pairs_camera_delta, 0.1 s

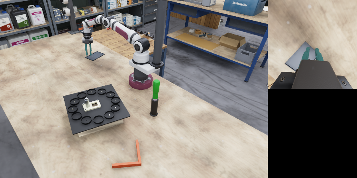R -379 -296 1616, -4 88 48, -100 -1 -7, 20. Camera 810, 1 -79 -61

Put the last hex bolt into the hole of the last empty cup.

position x=+8 y=-15 z=+39 rotation rx=+6.5 ry=-3.4 rz=-3.7
